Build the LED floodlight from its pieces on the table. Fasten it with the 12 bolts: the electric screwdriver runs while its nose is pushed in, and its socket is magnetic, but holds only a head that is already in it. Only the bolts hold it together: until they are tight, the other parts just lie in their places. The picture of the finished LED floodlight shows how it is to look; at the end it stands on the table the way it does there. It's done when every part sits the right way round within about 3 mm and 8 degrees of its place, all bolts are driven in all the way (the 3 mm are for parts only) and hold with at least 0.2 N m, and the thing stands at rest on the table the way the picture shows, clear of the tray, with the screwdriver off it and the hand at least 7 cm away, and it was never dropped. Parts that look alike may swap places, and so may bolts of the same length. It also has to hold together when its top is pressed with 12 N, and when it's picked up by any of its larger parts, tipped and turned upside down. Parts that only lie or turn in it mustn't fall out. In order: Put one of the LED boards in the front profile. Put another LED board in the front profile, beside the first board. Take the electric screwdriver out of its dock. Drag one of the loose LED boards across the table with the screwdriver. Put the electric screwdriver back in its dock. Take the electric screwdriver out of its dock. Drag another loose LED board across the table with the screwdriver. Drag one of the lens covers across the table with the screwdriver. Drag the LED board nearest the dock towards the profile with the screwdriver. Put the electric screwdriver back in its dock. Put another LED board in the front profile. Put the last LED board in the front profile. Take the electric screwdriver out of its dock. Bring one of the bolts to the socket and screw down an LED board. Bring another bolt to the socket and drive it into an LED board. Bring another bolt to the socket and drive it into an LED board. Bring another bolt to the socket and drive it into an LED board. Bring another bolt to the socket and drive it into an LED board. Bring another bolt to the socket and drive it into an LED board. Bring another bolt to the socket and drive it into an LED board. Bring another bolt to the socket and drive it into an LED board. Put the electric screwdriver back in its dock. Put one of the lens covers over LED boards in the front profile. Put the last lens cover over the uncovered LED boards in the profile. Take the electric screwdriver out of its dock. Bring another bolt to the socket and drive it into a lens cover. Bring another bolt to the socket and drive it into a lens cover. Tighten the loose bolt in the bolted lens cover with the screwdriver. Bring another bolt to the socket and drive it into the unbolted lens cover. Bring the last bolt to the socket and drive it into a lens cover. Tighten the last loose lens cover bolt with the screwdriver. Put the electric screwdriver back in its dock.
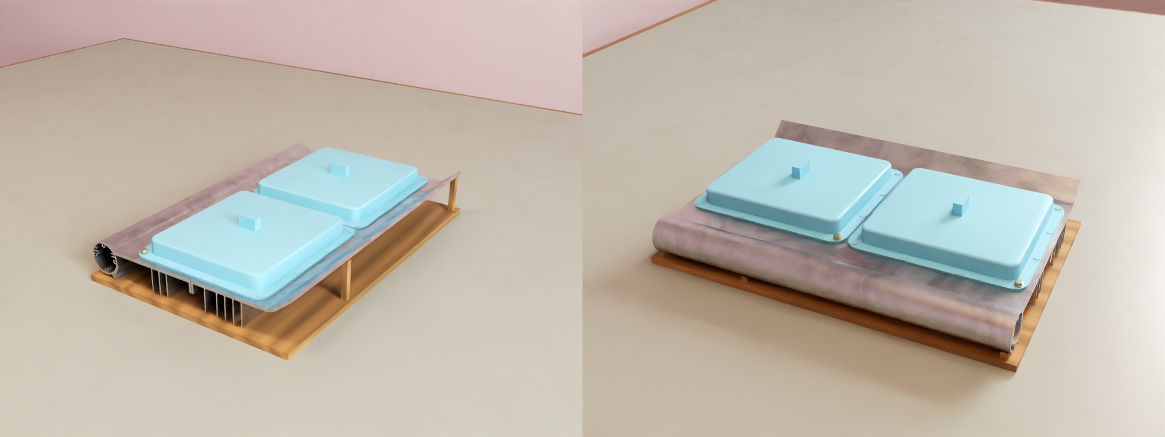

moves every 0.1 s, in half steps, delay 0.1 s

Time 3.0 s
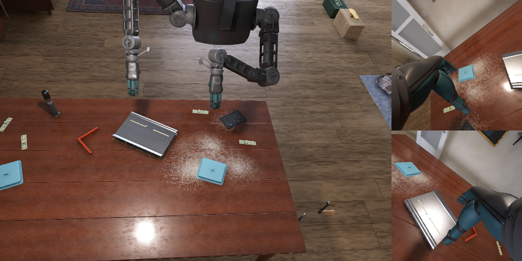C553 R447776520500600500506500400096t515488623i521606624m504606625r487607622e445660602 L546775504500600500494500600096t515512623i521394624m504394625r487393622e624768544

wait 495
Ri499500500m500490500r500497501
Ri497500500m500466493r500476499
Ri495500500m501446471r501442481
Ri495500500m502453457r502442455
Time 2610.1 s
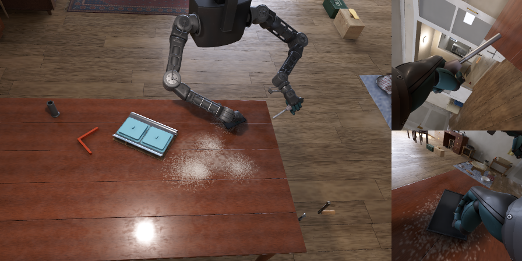C553 R587850530489596525591500541000t517539606i519552608m507544566r490541559e492780537 L677814521557573463494548587000t536437603i520465572m506466571r491470565e691778641

hold
hold
Rt501502499
hold
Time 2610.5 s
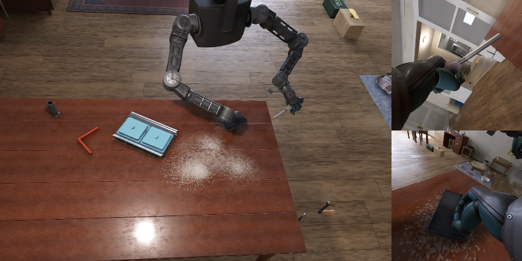C553 R587850530489596525591500541000t517539606i520552608m507544566r490541559e492780537 L677814521557573463494548587000t536437603i520465572m506466571r491470565e691778641

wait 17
Lm499489490
hold
hold
hold
hold
Lm500489489
hold
hold
hold
hold
hold
hold
hold
hold
hold
hold
hold
hold
hold
hold
Lm500489489
hold
hold
hold
hold
hold
hold
hold
R502498499
R504488495498506505500 Li501491486
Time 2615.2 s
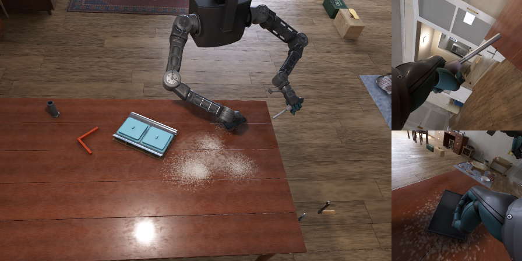C553 R587850530489596525591500541000t518539606i520552608m507544566r490541559e492780537 L677814521557573463494548587000t536437603i520465572m505466570r491470565e691778641

R510478490495518512500 Lm501489490
R521482480492538523500e509466484
R530490472491556530500
R544494465487568527500 Lr500490487
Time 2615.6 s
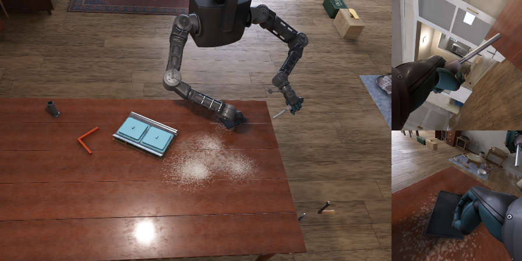C553 R590847527482595524597513522000t518539606i520552608m507544566r490541559e495774534 L677814521557573463494548587000t536437603i519465572m506466571r491470565e691778641

R552498461485576519500
R556500456485580510500 Lm500489489
R560500456485580501500
R564498454485578492500e536496499
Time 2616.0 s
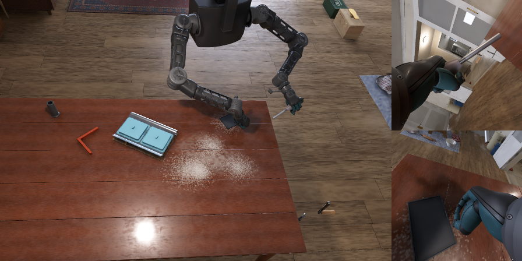C553 R600847518483595526591525466000t518539606i520552608m507544566r490541559e502771532 L677814521557573463494548587000t536437603i519465572m506466571r491470565e691778641

R563498452485578485500 Lm499489490
R562502451487576475500
R560512456487570468500
R546528468491552471500
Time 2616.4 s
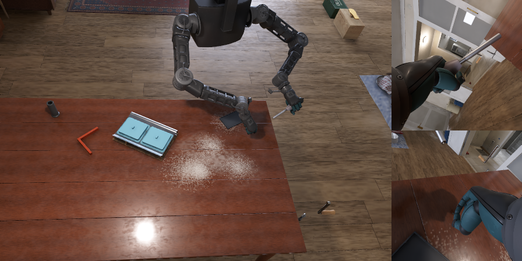C553 R613847509505598520565512425000t518539606i520552608m507544566r490541559e508773533 L677814521557573463494548587000t536437603i519465572m505466571r491470565e691778641

R530542479494532481500 L500502500r499490488
R512540489497516490500 L496516497
R504528498i500498499 L492536498
R497516499t500501500i500499500 L485562497
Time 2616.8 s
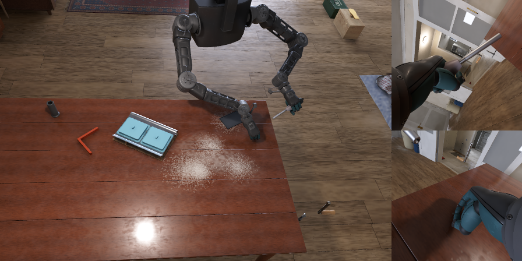C553 R621853504524596512543501410000t518539606i520552608m507544566r490541559e513782538 L677815521557573463494548587000t536437603i519465572m505466571r491469565e691778641

R498506501t500499500i500501500 L478580494501500502500
Rt500496500i500503500 L468586488
Rt500494502i500506500 L460580481m500489489e466542471
R496500497496500505500t500496500i499507500m500500504r500499503e503492494 L459572479
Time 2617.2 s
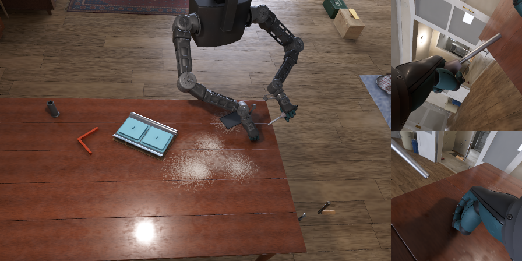C553 R621855504525596512543500410000t518537606i520554608m507544566r490541559e513783539 L671834519557574464494548588000t536437603i519465572m505466571r491469565e683789637

R494500497494500510500m500500506r500499505 L463560482i502491486
R492500498491500521500m500500506r500499505 L470544487
R489500501489500526500r500500503 L477526492
R494498501487500527500m499500502r500500502 L485518492
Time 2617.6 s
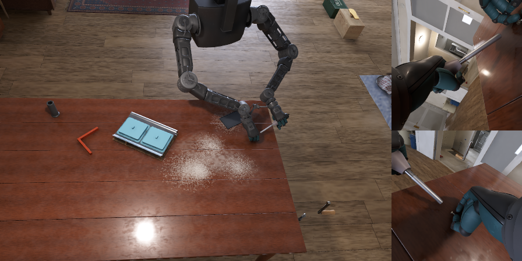C553 R619855503514599507543500410003t518534606i519560608m507543573r490540564e516780538 L664845516557574464494548588000t536437603i520465572m505466571r491469565e677795632

R493500499488500525500t499505500i500495500 L487514493
R495500498492500515500t500505500r500500501 L490512494
Ri500495500 L495508498
R500502500i501495499 L497504499
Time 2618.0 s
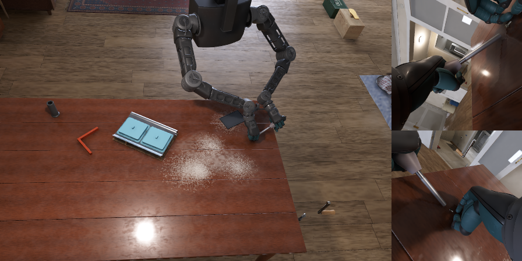C553 R617855503501600500542500409000t517537606i519556608m506543574r490540566e520779538 L662848515557574464494548588000t536437603i520465572m505466571r491469565e675796631

R503504501
Rt500502500 Lr499490487
R501504502t500503500i500498500
Rt500504500
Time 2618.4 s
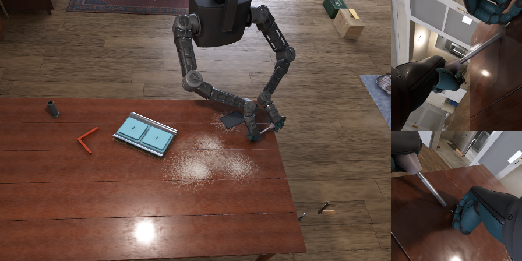C553 R617856502500600500542500409000t518539606i519552607m506543574r490540566e520779538 L661849514556574463493548587000t536437603i520465571m505466571r491470565e675797631

R499504503t500500499i500499500
Rt500502498i500497499m500500498r500500498
Rt500503498m500500497r500500497
Rm500500497r500500497
Rm500500497r500500497
Rm500500497r500500497
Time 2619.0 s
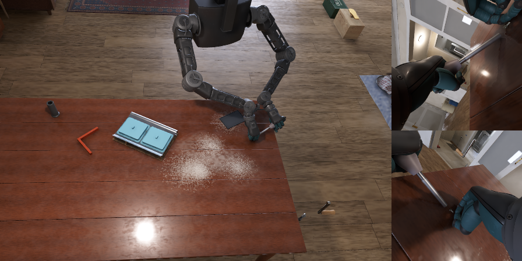C553 R617856502500600500542500409000t517540606i519551607m506543570r490540563e520779538 L661849514556574463493548587000t536437603i520465571m505466571r491470565e675797631

Rm500500497
Rm500501498r500501498
Rm500501498
Rr500501499
hold
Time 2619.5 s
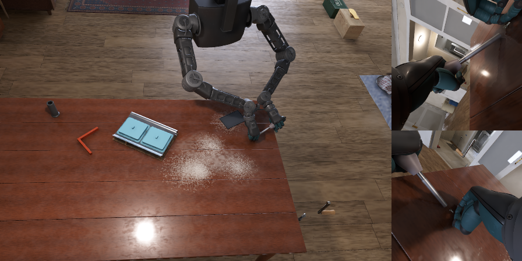C553 R617856502500600500542500409000t517540606i519551607m506544566r490541559e520779538 L661849514556574463493548587000t536437603i520465571m505466571r491470565e675797631

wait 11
Lm501489490
hold
hold
hold
Lm500489489
hold
Lm499489489
hold
hold
hold
hold
hold
Ri501497498
R498502501t502510495i502491495m500500501 L495500503
R500500500t503517489i503485489m500499500 L491500505502496499500
R502498499t503520485i504482486m500500499r500501499 L488500504
R503498501m500501497r500501498 L490500499
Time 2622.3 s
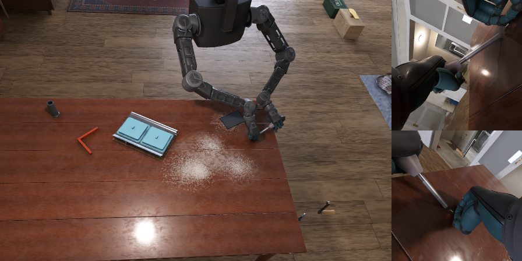C553 R617856503500600500542500409000t517541606i520551607m506544566r490542559e520779538 L660849515557574465492548587000t536437603i520465571m505466570r491470565e674797630

R504500503i504482486r500501498 L494500497
R504502503r500501498 L495502496
Rm500500499 L496502497
R502504499t503520485i504482486
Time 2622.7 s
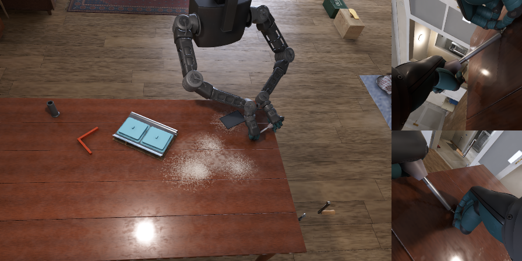C553 R618856503500600500542500409000t517541606i520551607m506545564r490543556e521779538 L659849514556575465492548587000t536437603i520465571m505466570r491470565e673798630

L497502499
Li501491486
R498504501t504520485
Lm500489490
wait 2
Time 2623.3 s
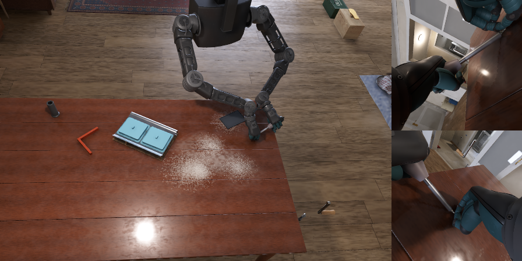C553 R618856503500600500543500409000t517541606i520551607m506545563r490543556e521780538 L658849514556575464492548587000t536437603i520465571m506466570r491470565e673798630

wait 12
Lm500489489
hold
hold
hold
hold
hold
hold
Li502491486
hold
hold
hold
hold
hold
L498500501r499490488
L496500500
hold
L495502498
L495502498
L495500498
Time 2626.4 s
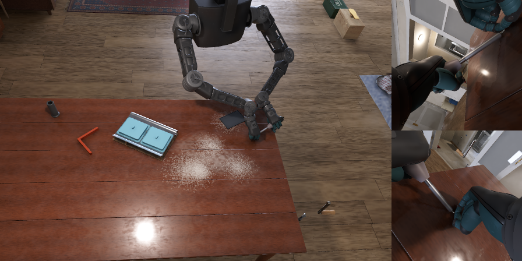C553 R618856503500600500542500409000t517541606i520551607m506545563r490543556e521780538 L658849514556575464492548587000t536437603i520465571m506466571r491470565e673798629

L497500499
L497500499
L496498497
L496496497
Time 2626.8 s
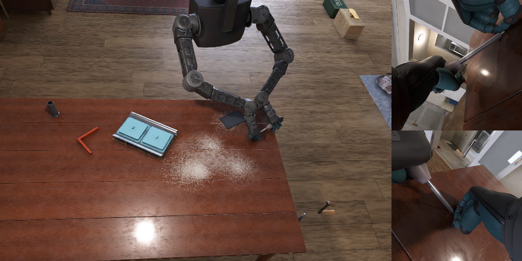C553 R618856503500600500542500409000t517541606i520551607m506545563r490543556e521780538 L657849514556575464492548587000t536437603i520465571m506466571r491470565e672798629

L497496499
L498496501
hold
hold
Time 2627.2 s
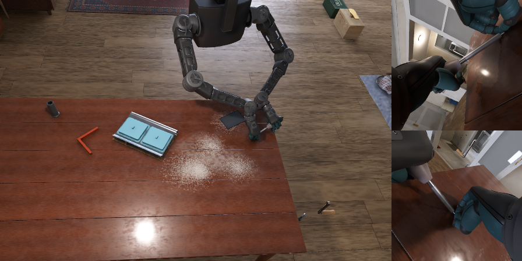C553 R618856503500600500543500409000t517541606i520551607m506545563r490543556e521780538 L657849513557575465492548588000t536437603i520465571m506466571r491470565e672798629

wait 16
Lm499489490
hold
Li501491485
Lr499490487
hold
hold
hold
Lm500489489
hold
hold
hold
Li502491486
hold
Lm501489490
hold
hold
hold
hold
hold
Lm500489489
hold
hold
Lm499489490
hold
hold
hold
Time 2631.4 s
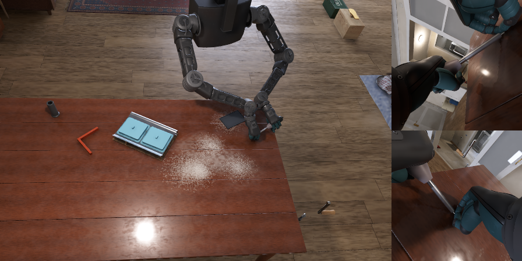C553 R618856503500600500543500409000t517541606i520551607m506545563r490543556e521780538 L657848513557574465492548588000t536437603i520465571m505466571r491470565e672798629

Lr500490487
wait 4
Lm500489489
L500498500
L503496501
L506494503
L511490508e514488504
L515488510
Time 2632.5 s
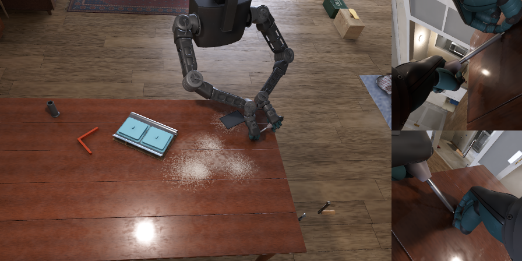C553 R618856503500600500543500409000t517541606i520551607m506545563r490543556e521780538 L658848514557574465492548588000t536437603i520465571m505466570r491470565e673798629

L519486510r499490488
L519486510
L513490507
hold
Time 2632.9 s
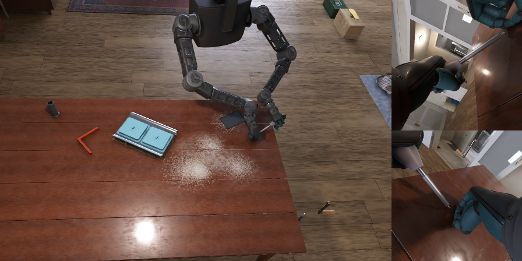C553 R618856503500600500542500409000t517541606i520551607m506545563r490543556e521780538 L662845516557574465492548588000t536437603i520465571m505466570r491470565e677795632

hold
hold
Li501491486
hold
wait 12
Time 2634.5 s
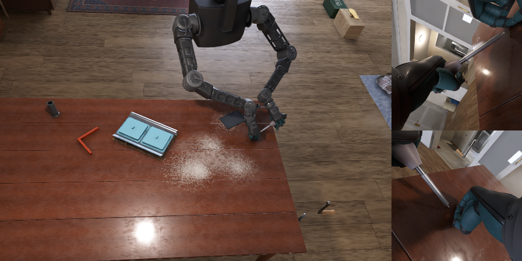C553 R618856503500600500543500409000t517541606i520551607m506545563r490543556e521780538 L662845516557574465492548588000t536437603i519465571m505466570r491470565e677795632

hold
hold
Lm501489490r499490488
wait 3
Lm500489490
hold
Li502491486
hold
hold
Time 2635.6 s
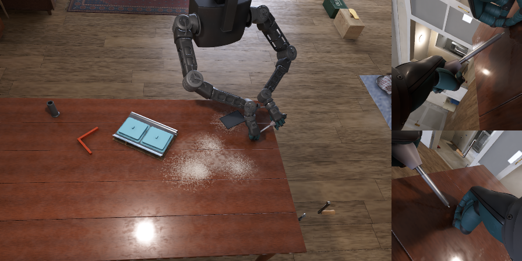C553 R618856503500600500543500409000t517541606i520551607m506545563r490543556e521780538 L662845516557574465492548588000t536437603i520465571m505466571r491470565e677795632

Lm499489489
hold
hold
hold
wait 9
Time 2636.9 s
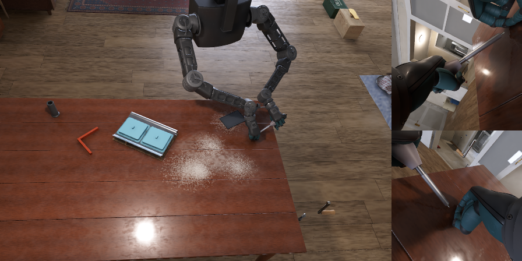C553 R618856503500600500543500409000t517541606i520551607m506545563r490543556e521780538 L662845516557574465492548588000t536437603i520465571m505466571r491470565e677795632

Lm500489489
Lr499490487
hold
hold
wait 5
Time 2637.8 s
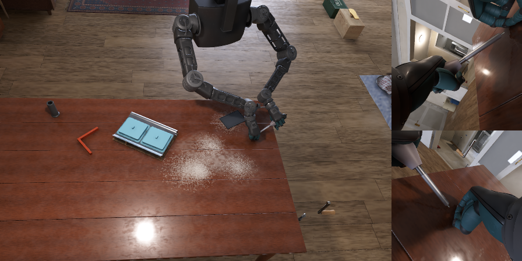C553 R618856503500600500543500409000t517541606i520551607m506545563r490543556e521780538 L662845516557574465492548588000t536437603i520465571m505466570r491470565e677795632

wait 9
Lm501489490
hold
hold
hold
hold
R498500501 L501496502i501490486m500489489
R496482500 L506492503
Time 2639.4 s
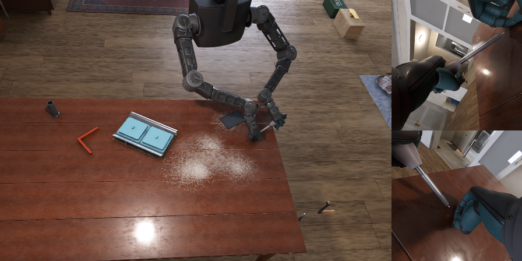C553 R618856503500600500543500409000t517541606i520551607m506545563r490543556e521780538 L662845516557574465492548588000t536437603i520465571m506466571r491470565e677795632

R491460496t503518487i504483488m500501498r500500498e482478484 L515482506500500500500m499489489
R475436488500502496500m500500499r500500499 L520462507502502495500
R456426478501502488500t503519487i504483487 L524440507502504492500
R436434466500504484500t503514491i503489492m500500502r500499503 L524420507503504489500
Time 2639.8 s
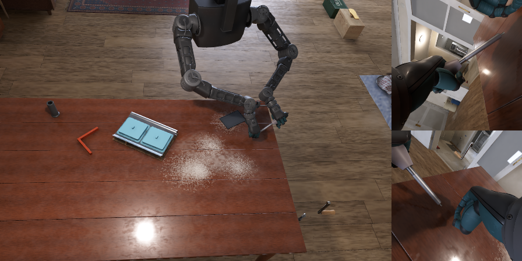C553 R615846502503600500542499409000t517541606i519550607m506545562r490543555e512775534 L665839518559572465495547588000t536437603i519465571m505466571r491470565e681792634

R422448456496504484500t501503497i500500498m500498505r500499506e404476486 L527406504505506484500e536452508
R414468451492506486500t500496500i499507500m500499507r500497509 L529402491508510473500
R409484449491506487500t500494501i499508501m500499510r500499506 L533406477510514460500
R407494450487506489500t500494501m500500507r500499505e411492512 L529412470513518452500m500489490
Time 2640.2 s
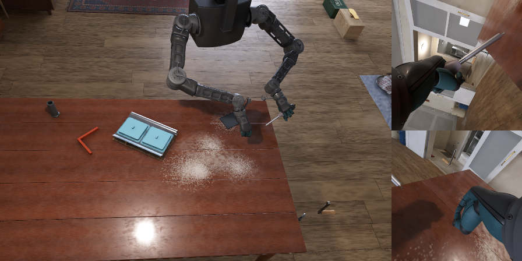C553 R600836493513599496538492408000t517541605i519553607m506544567r490541561e496771533 L671822518566565464505544589000t536437603i519465571m505466571r491470565e686784635

R406492453483506493500t500496501i499503501m500500504 L527414465514522447500
R408484456482504496500t500498500 L519414460514522442500
R408474461480504497500i500501500 L511420458513522441500
R408462464479504500500e424476523 L502426458513524441500e512458475
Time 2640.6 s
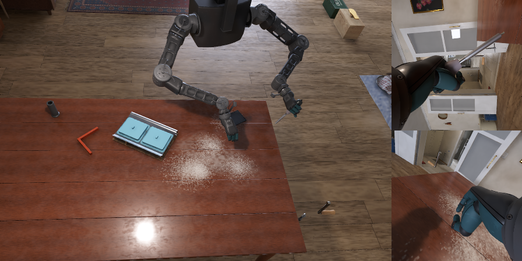C553 R580834483518597485534479408002t517535606i518560608m506543574r490540566e477770536 L677802510582540458533527590000t536437603i519465571m505466571r491470565e690776631

R411454466480504502500 L502436462515522444500
R419446469479502502500 L503450469512518455500
R425448475480502504500 L500468479509512470500i502491486
R440458482484500504500 L499486489506506485500
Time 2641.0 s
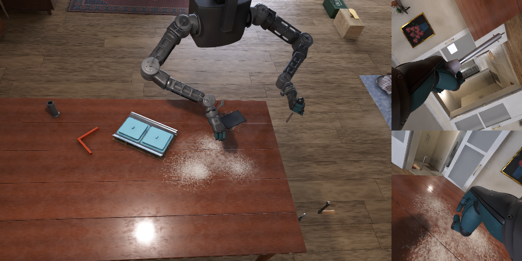C553 R559823474517593467532463413003t517534606i518560608m506543574r490540566e459763543 L678787501584508446554499584000t536437603i519465571m505466571r491470565e692767626

R462470489488500502500
R483484493
Lm500489489
hold
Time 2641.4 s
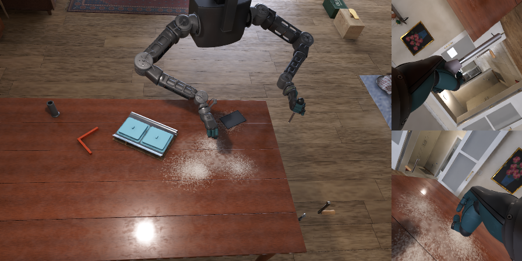C553 R552817472515591461533458415003t517534606i518560608m506543574r490540566e454761546 L677786500583505445555495583000t536437603i520465571m505466571r491470565e692767626

L500498500
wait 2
B500500499
Lr500490488 B500500495
R500500500 B500500487
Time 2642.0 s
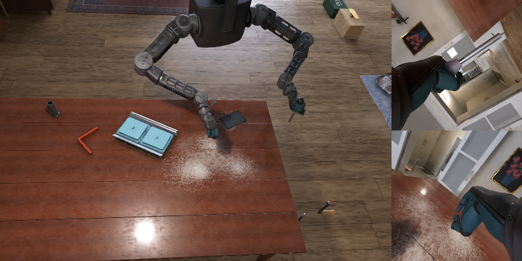C553 R551817472515591461532458415003t517534606i518560608m506543574r490540566e454761546 L677786500583505445556495583000t536437603i520465571m506466571r491470565e692767626

Re501492497 B500500477
B500500468
B500500459
B500500451
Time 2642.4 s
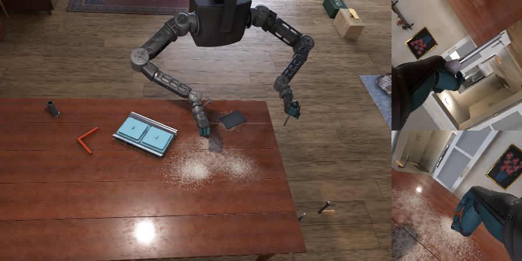C553 R536817473512591459524458413003t517534606i518560608m506543574r490540566e446760556 L664786489578505437563495577000t536437603i520465571m506466571r491469565e690767613

B500500444
Lr499490488 B500500438
B500500432
B500500427
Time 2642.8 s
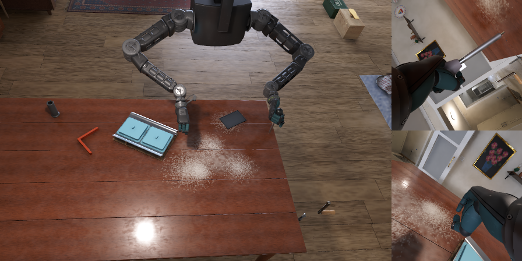C553 R510817479505591458510458410003t517534606i518560608m506543574r490540566e436760571 L639786474567505426574495567000t536437603i520465571m506466571r491469565e685767596

B500500424
B500500421
B500500419
B500500417
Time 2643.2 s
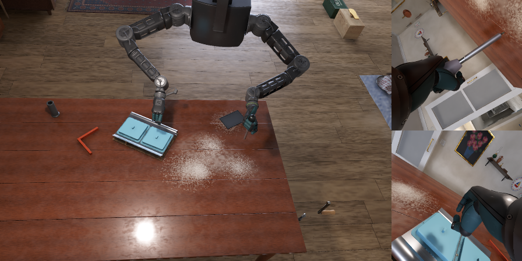C553 R470817497494591458486458410003t517534606i518560608m506543574r490540566e421760609 L593786459545505411589495545000t536437603i520465571m506466570r491469565e667767562

B500500418
B500500419
B500500422
B500500425
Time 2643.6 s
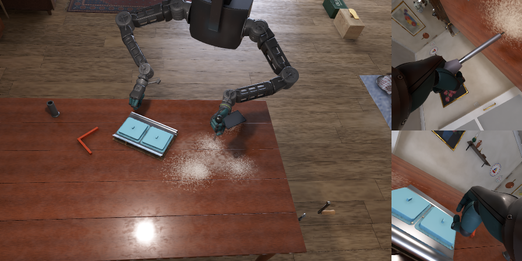C553 R441817519485591460468458415003t517534606i518560608m506543574r490540566e418760634 L553786456525505403597495525000t536437603i520465571m506466570r491469565e651767543

B500500429
B500500435
B500500441
B500500448
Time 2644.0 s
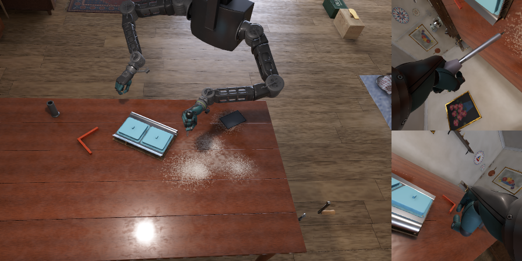C553 R417817548477591465449458425003t517534606i518560608m506543574r490540566e421760670 L512786461503505400600495503000t536437603i520465571m506466570r491469565e623767522

B500500455
Lr498490488 B500500464
B500500472
L502498499 B500500481
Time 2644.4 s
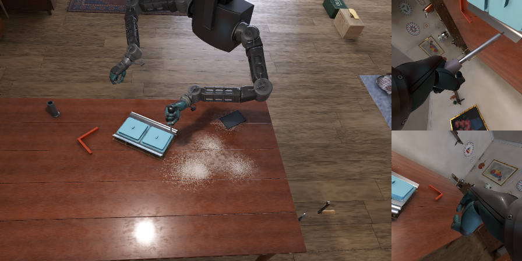C553 R407817565473591468441458431003t517534606i518560608m506543574r490540566e425760686 L491786468491505401599495491000t536437603i520465571m506466570r491469565e609767515

Lm500489490r499490488 B500500490
hold
hold
hold
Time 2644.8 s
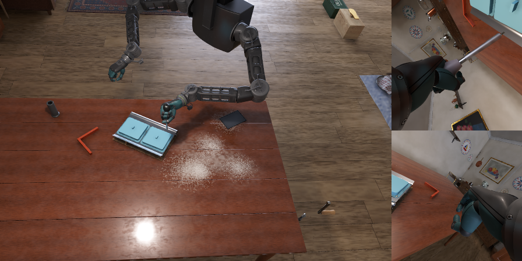C553 R406817568472591468440458432003t517534606i518560608m506543574r490540566e426760688 L489786469489505401599495489000t536437603i520465571m506466570r491469565e607767514

hold
hold
Lr500490488
hold
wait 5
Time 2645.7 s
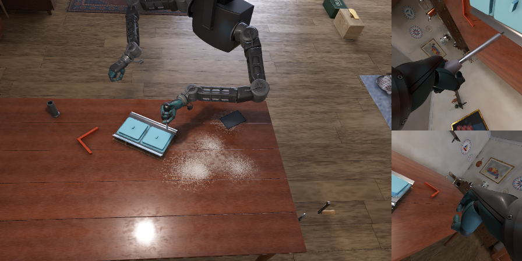C553 R406817568472591468440458432003t517534606i518560608m506543574r490540566e426760688 L489786469489505401599495489000t536437603i520465571m506466570r491469565e607767514

L500502500
L505516497
L512536496
L515554494500498500500r499490488
L515564494500496500500
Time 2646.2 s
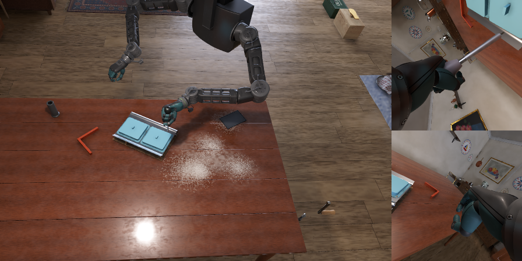C553 R406817568472591468440458432003t517534606i518560608m506543574r490540566e426760688 L490791468490505401599495489000t536437603i520465571m506466570r491469565e608768515

L511562494
L505554497
L502546499
L500540500e493510504
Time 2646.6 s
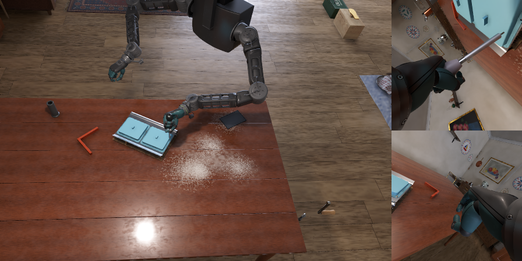C553 R406817568472591468440458432003t517534606i518560608m506543574r490540566e426760688 L492805467491505400599495491000t536437603i520465571m506466570r491469565e608775518

L500524500
L500506500
hold
hold
hold
